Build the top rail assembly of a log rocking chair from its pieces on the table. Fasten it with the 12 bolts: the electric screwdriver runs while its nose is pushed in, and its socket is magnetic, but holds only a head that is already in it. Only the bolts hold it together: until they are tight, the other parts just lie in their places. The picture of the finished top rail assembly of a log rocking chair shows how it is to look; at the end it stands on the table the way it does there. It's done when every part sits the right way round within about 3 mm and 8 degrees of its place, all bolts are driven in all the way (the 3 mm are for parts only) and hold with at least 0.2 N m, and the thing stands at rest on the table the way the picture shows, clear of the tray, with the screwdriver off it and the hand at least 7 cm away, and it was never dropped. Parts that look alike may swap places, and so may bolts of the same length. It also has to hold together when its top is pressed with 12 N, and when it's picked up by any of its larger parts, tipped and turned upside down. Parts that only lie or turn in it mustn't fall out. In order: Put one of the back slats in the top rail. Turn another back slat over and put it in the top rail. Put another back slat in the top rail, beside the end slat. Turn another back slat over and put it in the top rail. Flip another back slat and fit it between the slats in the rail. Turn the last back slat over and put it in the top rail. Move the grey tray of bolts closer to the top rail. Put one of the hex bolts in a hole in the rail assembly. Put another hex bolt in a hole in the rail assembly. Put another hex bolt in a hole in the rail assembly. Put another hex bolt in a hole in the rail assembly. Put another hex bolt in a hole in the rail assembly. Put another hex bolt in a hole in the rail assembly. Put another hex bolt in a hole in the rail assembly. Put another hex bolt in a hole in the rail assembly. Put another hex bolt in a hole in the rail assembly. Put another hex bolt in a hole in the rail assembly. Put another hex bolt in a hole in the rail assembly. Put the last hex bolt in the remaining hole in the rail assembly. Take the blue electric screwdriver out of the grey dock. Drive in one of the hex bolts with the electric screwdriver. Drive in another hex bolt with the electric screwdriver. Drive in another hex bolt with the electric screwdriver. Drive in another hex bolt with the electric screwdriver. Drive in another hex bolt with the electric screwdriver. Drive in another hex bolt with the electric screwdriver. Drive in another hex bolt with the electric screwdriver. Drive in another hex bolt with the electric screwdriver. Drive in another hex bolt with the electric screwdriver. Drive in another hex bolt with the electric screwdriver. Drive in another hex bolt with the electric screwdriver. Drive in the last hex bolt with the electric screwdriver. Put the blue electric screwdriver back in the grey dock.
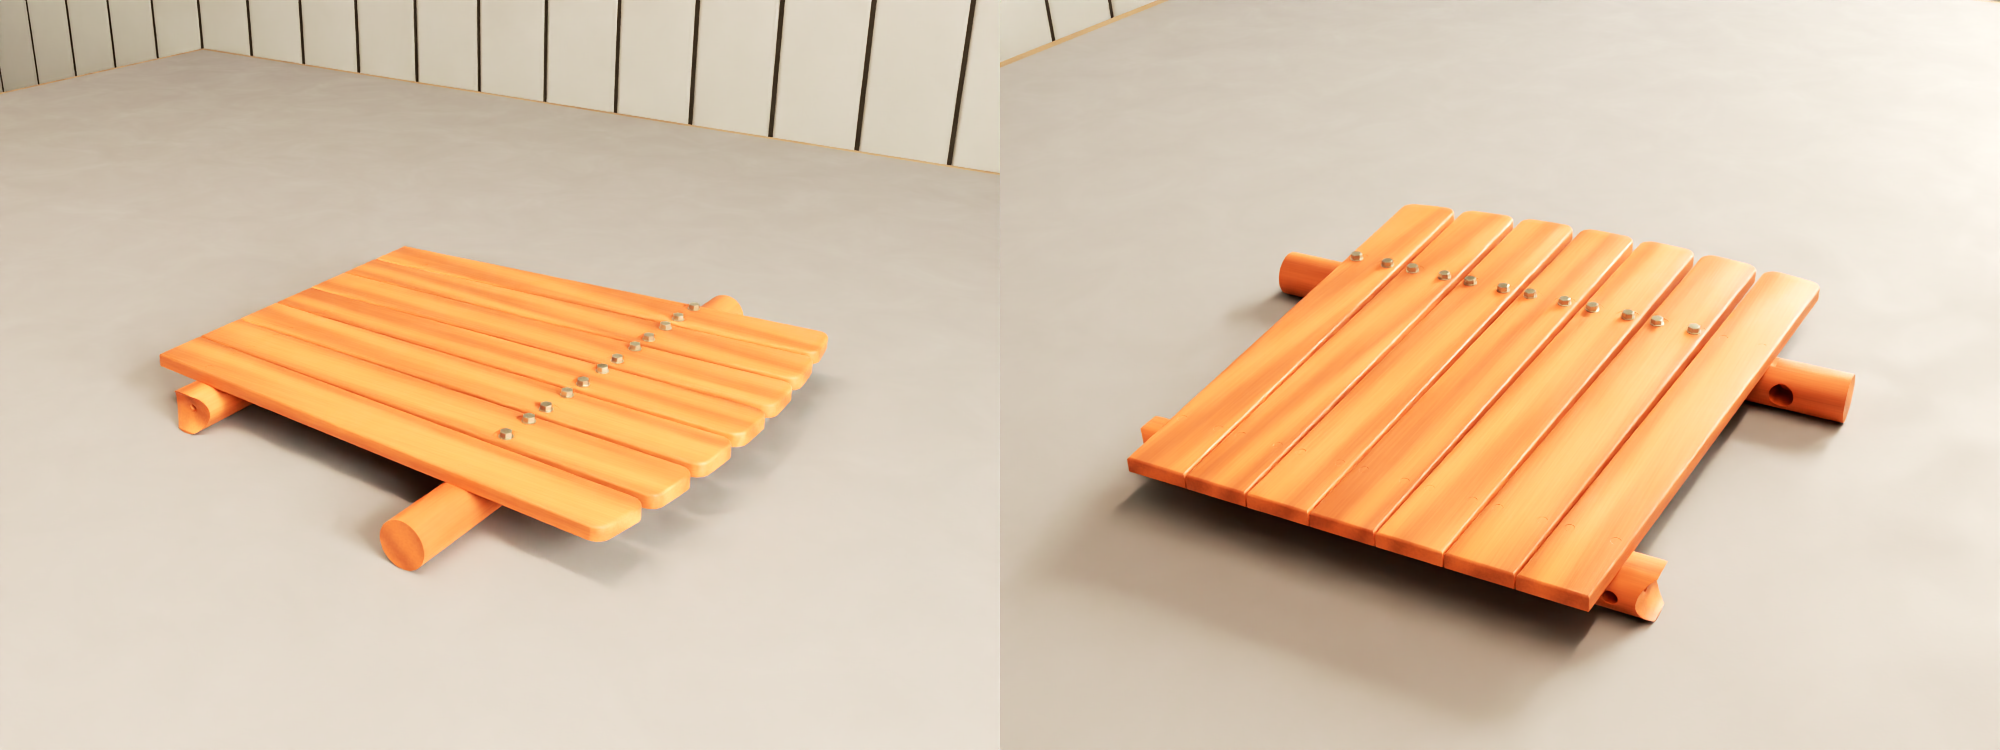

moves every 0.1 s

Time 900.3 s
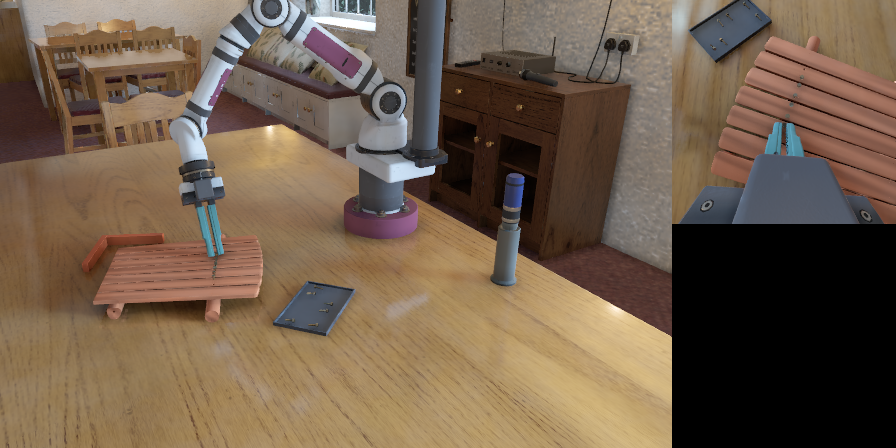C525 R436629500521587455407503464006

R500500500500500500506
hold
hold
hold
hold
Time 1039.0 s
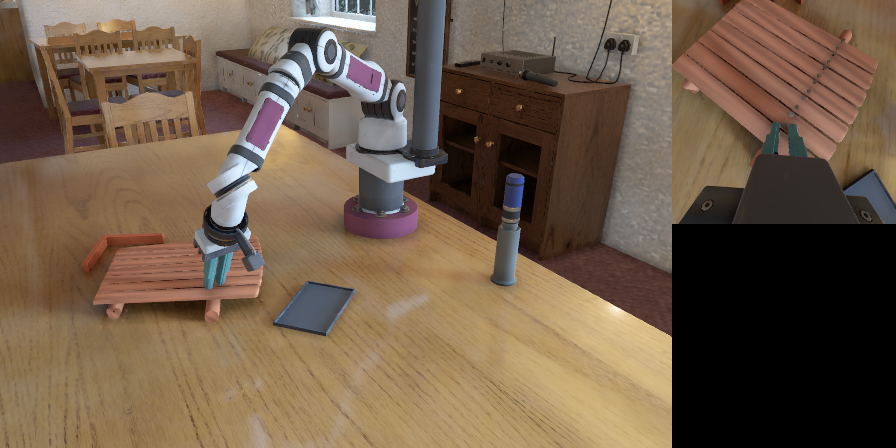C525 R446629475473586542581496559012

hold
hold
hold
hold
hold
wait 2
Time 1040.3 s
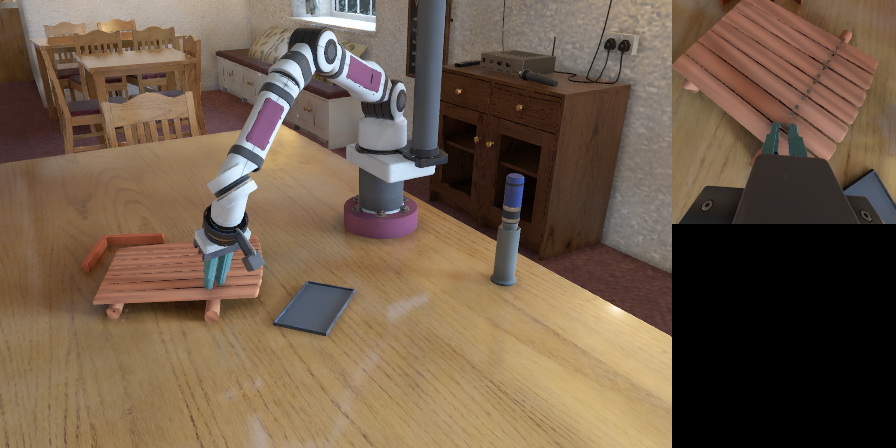C525 R446629475473586542581496559012

hold
hold
hold
hold
hold
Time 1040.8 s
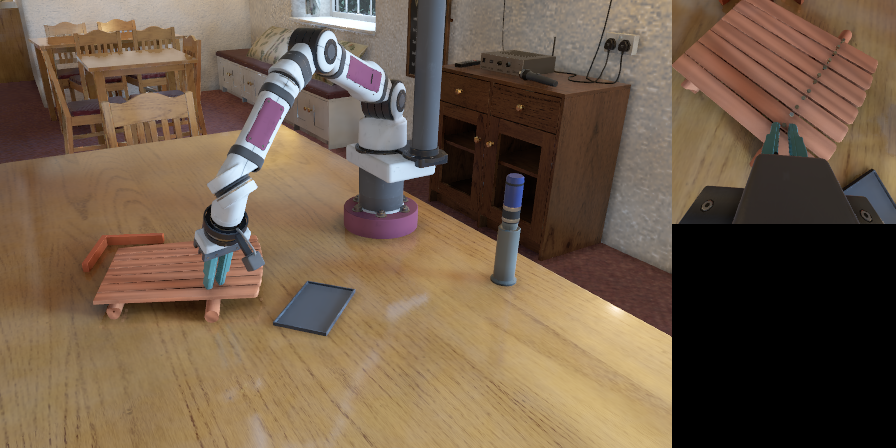C525 R446629475473586542581496559012

hold
hold
hold
hold
hold
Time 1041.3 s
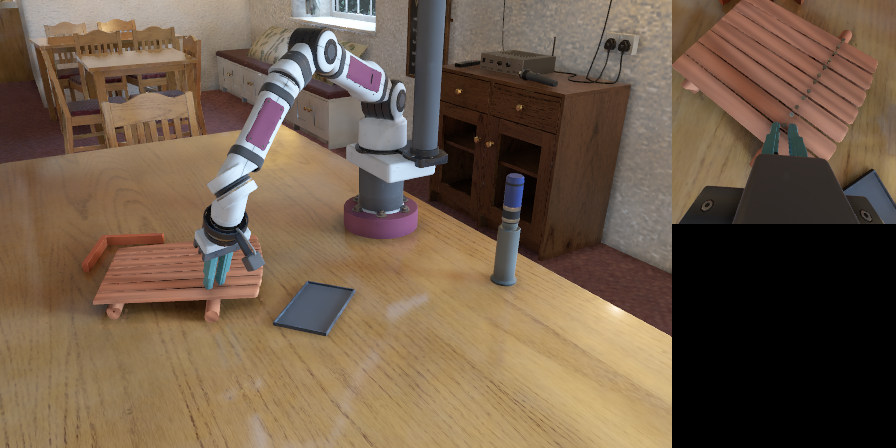C525 R446629475473586542581496559012

hold
hold
hold
hold
hold
hold
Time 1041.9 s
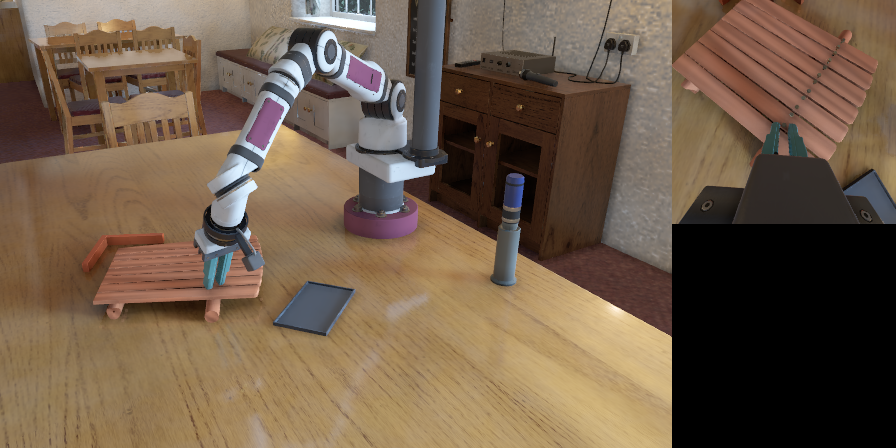C525 R446629475473586542581496559012

hold
hold
hold
hold
hold
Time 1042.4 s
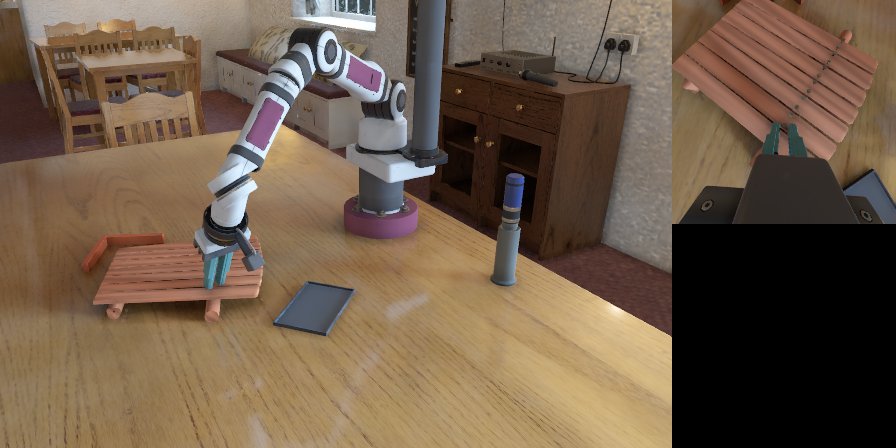C525 R446629475473586542581496559012

hold
hold
hold
hold
hold
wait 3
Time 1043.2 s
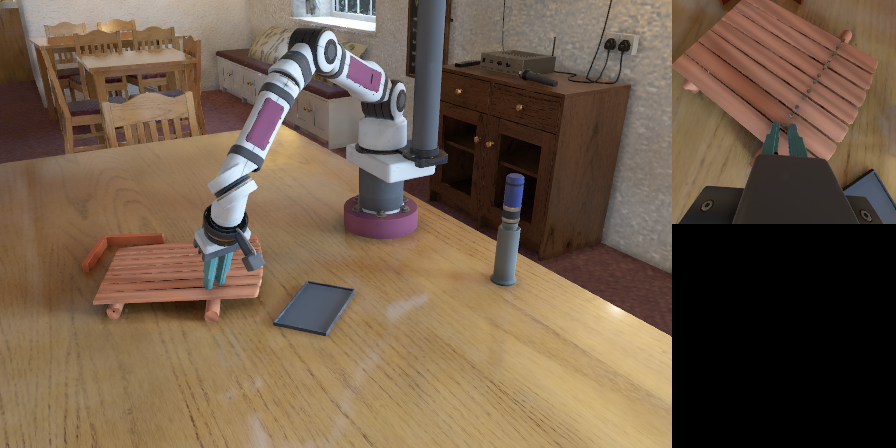C525 R446629475473586542581496559012

hold
hold
hold
hold
hold
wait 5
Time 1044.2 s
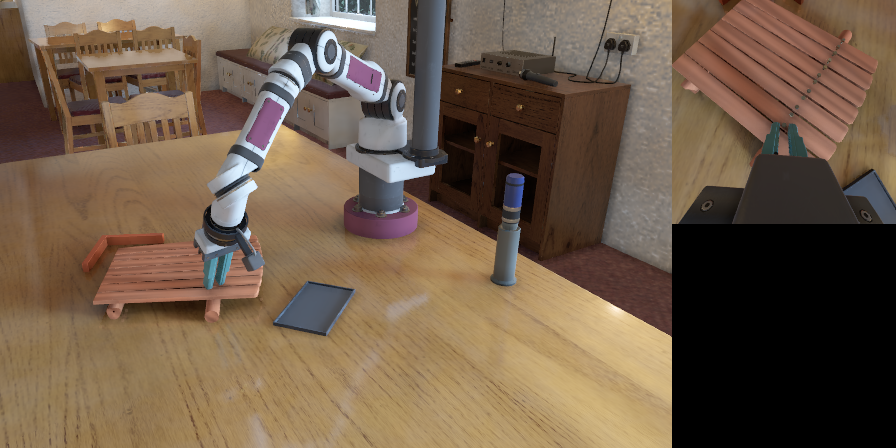C525 R446629475473586542581496559012

hold
hold
hold
hold
hold
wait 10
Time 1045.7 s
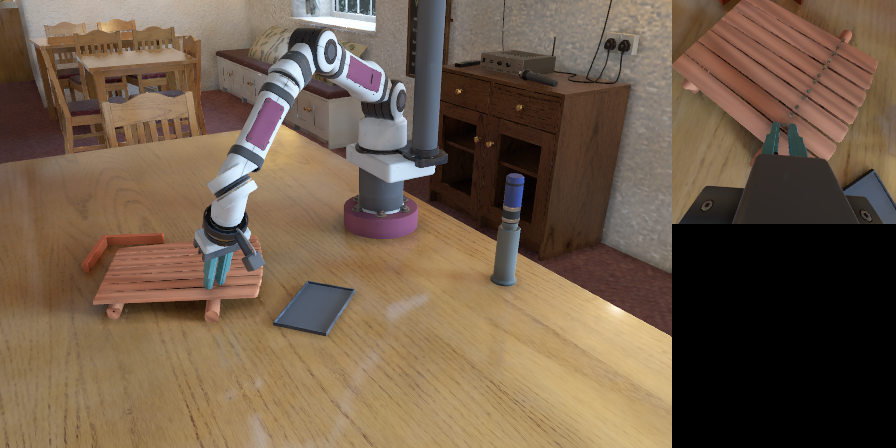C525 R446629475473586542581496559012

hold
hold
hold
hold
hold
hold
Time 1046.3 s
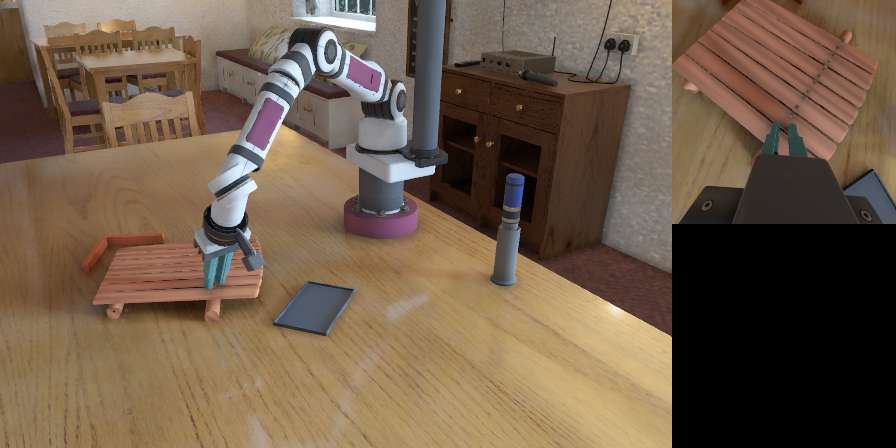C525 R446629475473586542581496559012

hold
hold
hold
hold
hold
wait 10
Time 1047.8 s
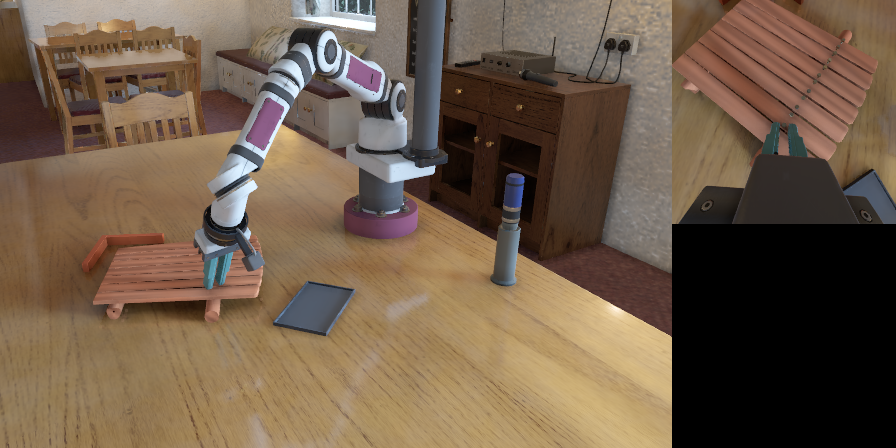C525 R446629475473586542581496559012

hold
hold
hold
hold
hold
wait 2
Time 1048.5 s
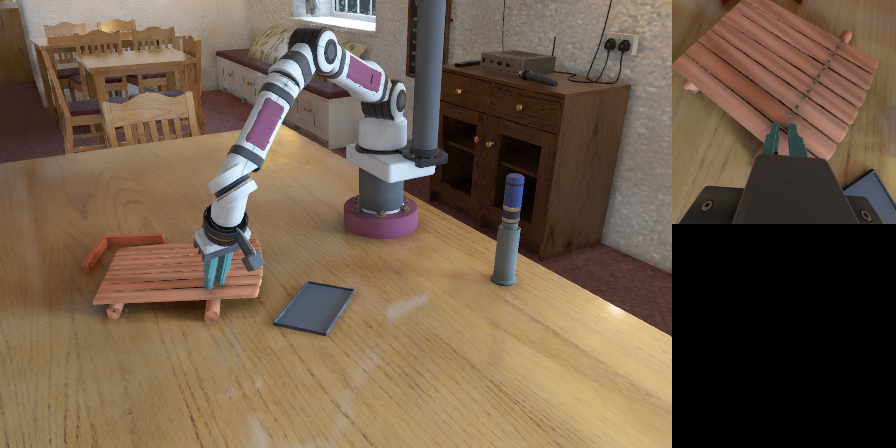C525 R446629475473586542581496559012

hold
hold
hold
hold
hold
hold
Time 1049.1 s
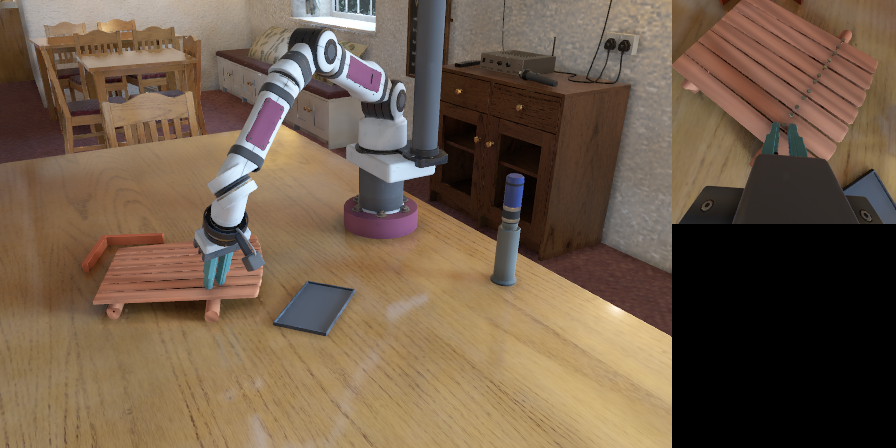C525 R446629475473586542581496559012

hold
hold
hold
hold
hold
hold
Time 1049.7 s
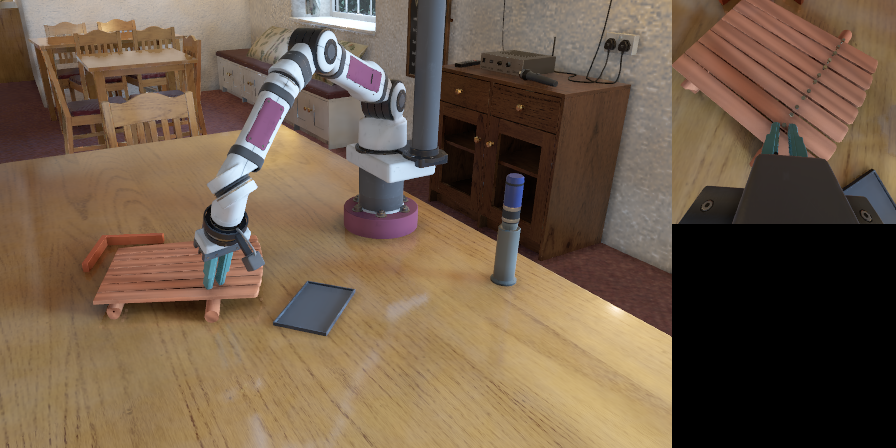C525 R446629475473586542581496559012

hold
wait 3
R500499500
R500491500
R501482500501499500540
R508478500501493495540
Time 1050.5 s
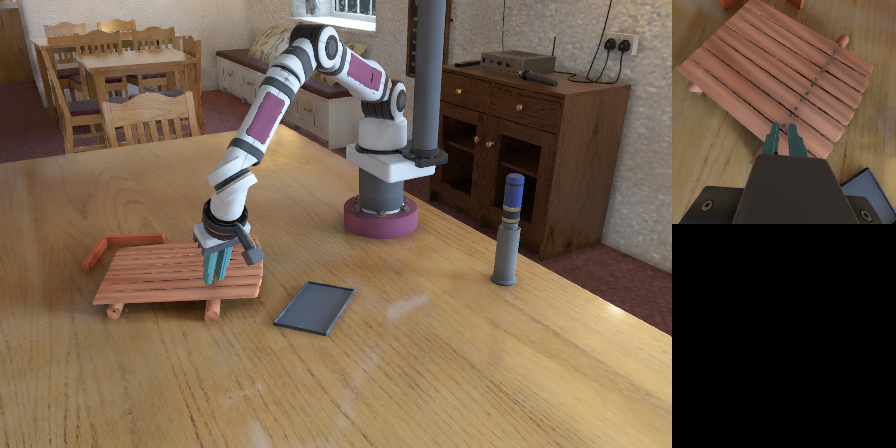C525 R446625475473586542580496559012

R516478501501485489540
R525481502502478484540
R533486503504473480540
R536491504504471479532
R536494504503470479500
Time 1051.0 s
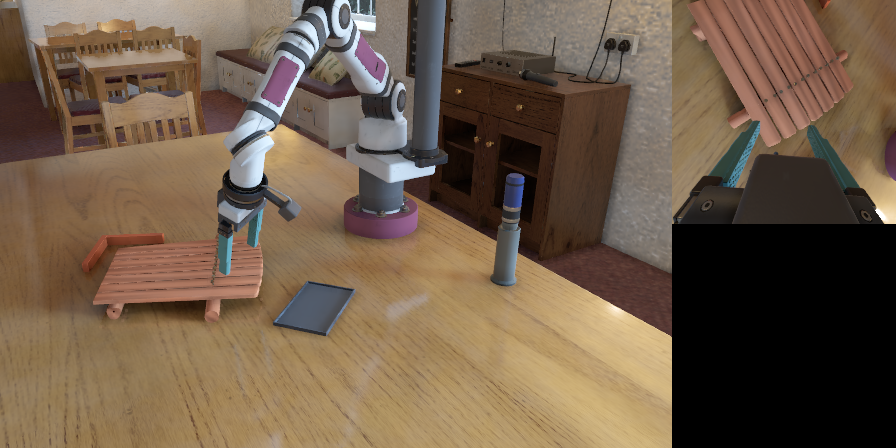C525 R458616477482591537546475585076

R535495504502470479500
R534495503501470478500
R533496503499470479500
R532496503498469479500
R532496503497469480500
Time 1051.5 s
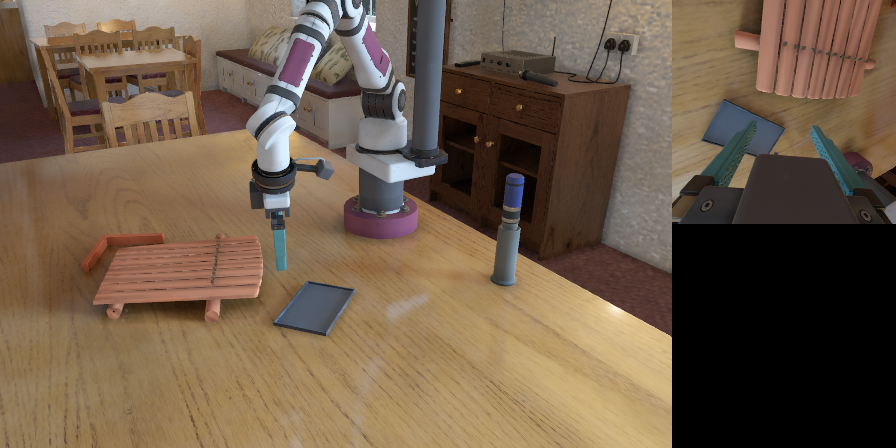C525 R474613478498595531482469593080

R532496502496470480500
R531496502495469480500
R531495503493469481500
R530495503492469482500
R530495502491470482500
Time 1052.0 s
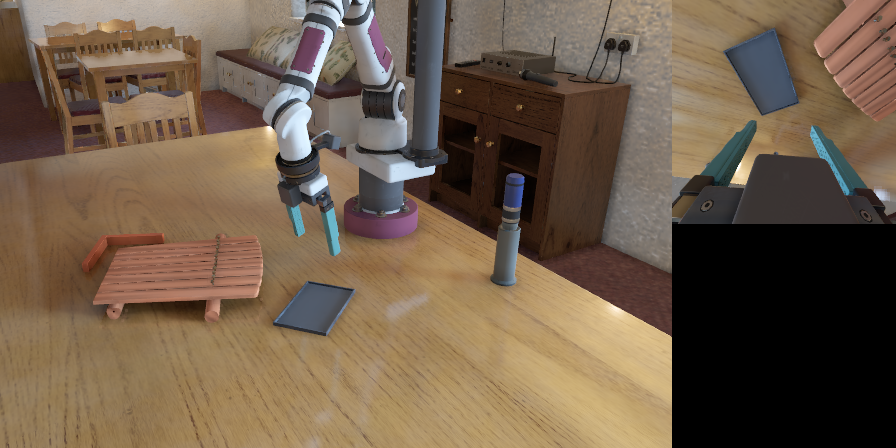C525 R488612478514596524427494568080

R530495502490470482500
R530495502488469483500
R529495502487469484500
R529495503487470484500
R530494503486470485500
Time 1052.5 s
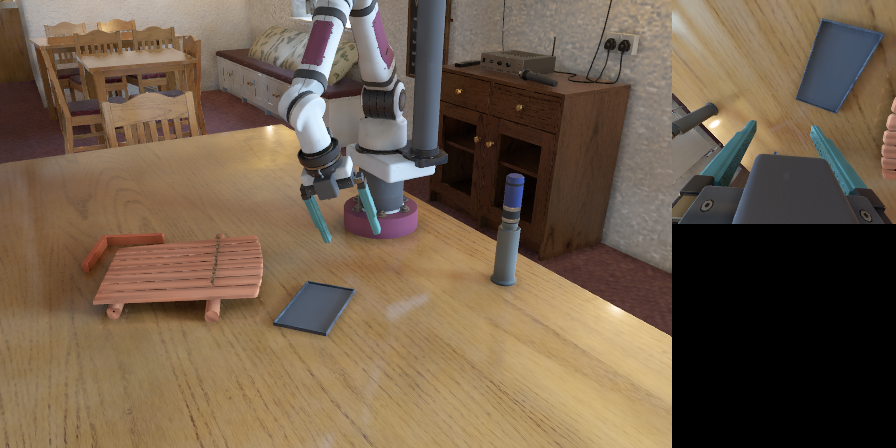C525 R503610478531594516406529516080

R530494502484470485500
R531494502483470486500
R532495502483471487500
R532495503482471487500
R532494504481471487500
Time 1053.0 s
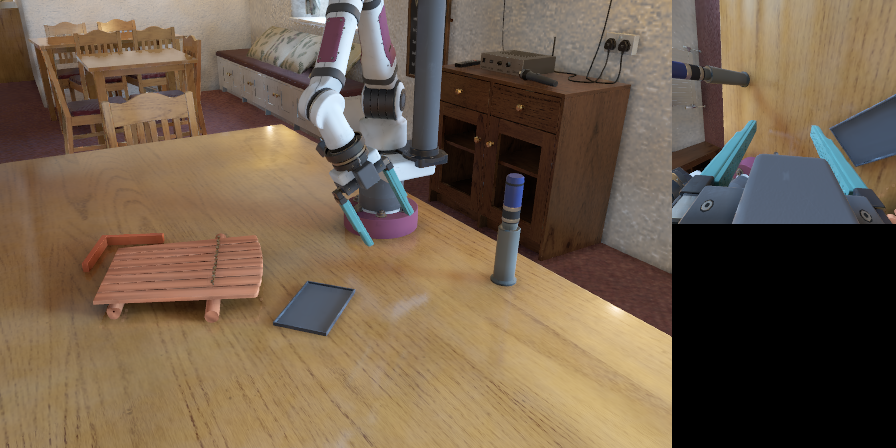C525 R521608478546588510423546455080

R532493504480471488500
R533493504480471489500
R534493504480471490500
R534493504479471490500
R534492504479471490500
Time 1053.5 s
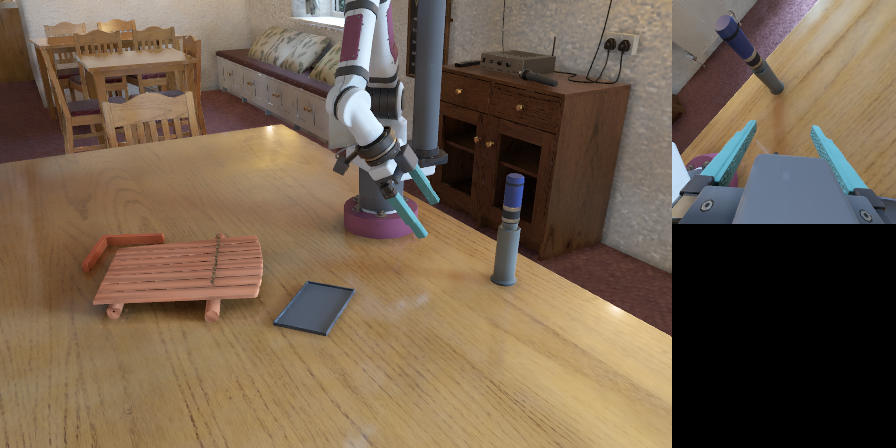C525 R540603479558581507469530410080

R535492505479472491500
R536492505480473492500
R536493505482476493500
R533496505489485495500
R527498505
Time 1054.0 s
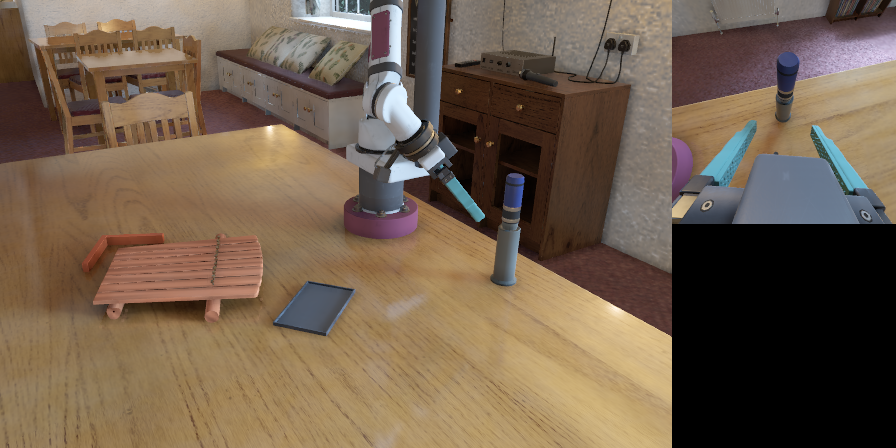C525 R559599482564576509513501401080

R516500503
R506500501500500499500
hold
hold
hold
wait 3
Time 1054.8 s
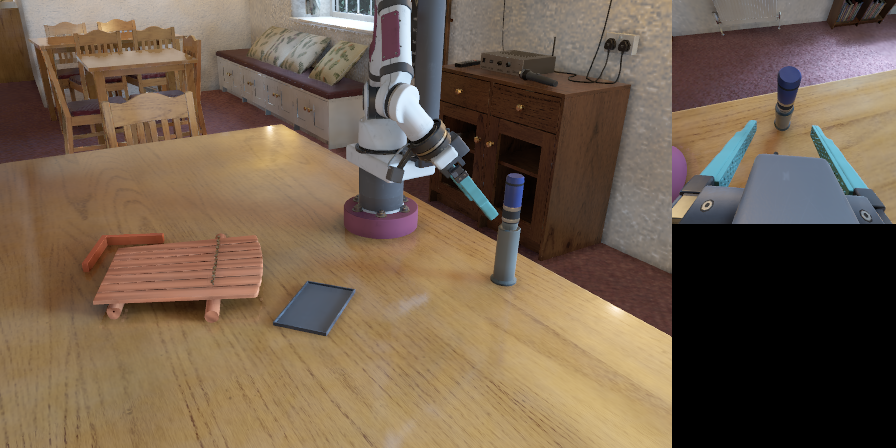C525 R563599483565575509514500401080

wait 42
R501500500500500500476
R510501501500500498500
R519502503501500496500
R524503503501500495500
R525504502500500495500
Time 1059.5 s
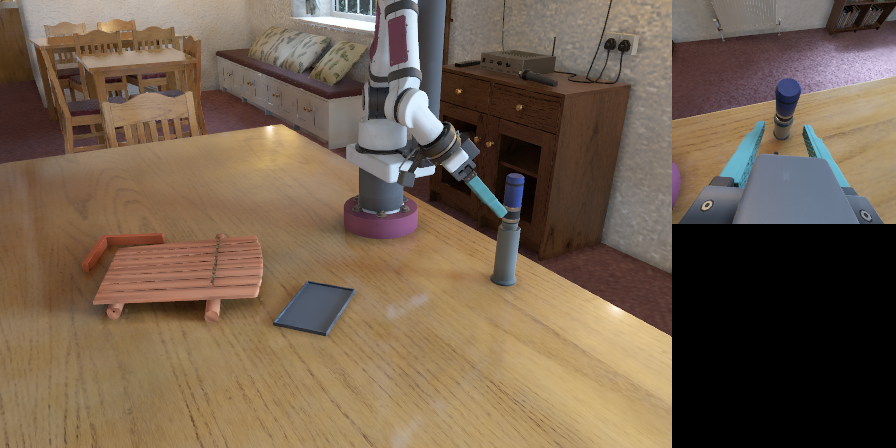C525 R570600483568572510514500401056

R524504502500500494500
R521505502501500494500
R518504502501500495500
R515503502501500495500
R509501502
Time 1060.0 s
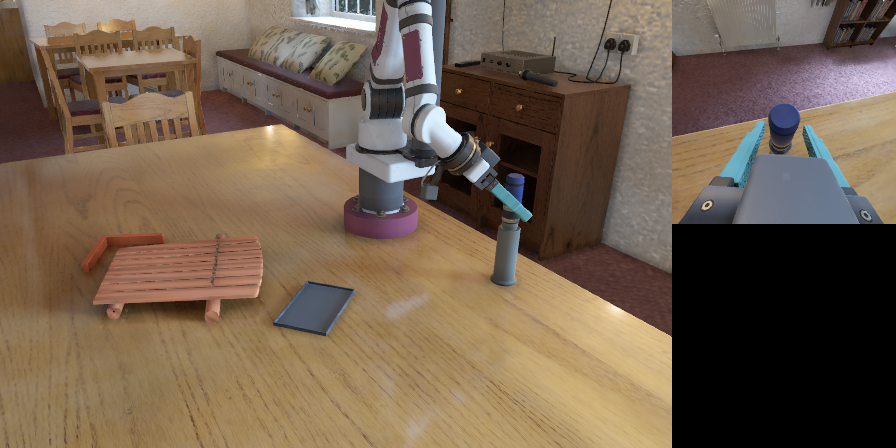C525 R581602484574566511515501401056

hold
hold
hold
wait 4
R500501500500500500495
hold
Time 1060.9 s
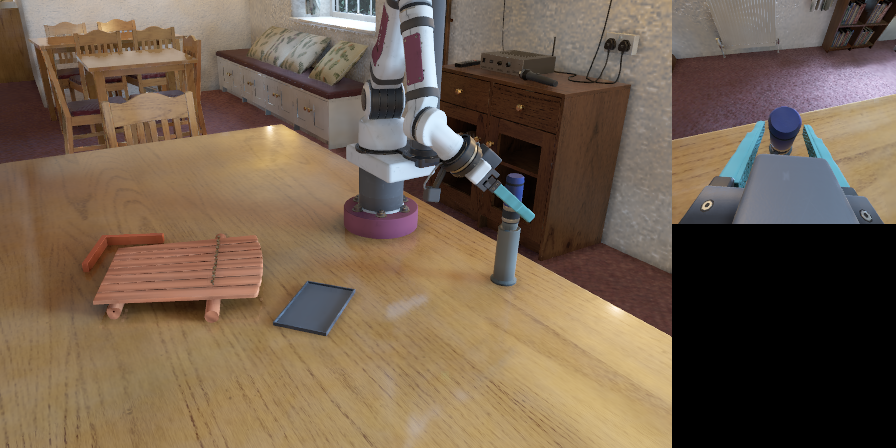C525 R581603485575565511514501401053

R500500500
R500499500500500500495
hold
R500500500500500500495
hold
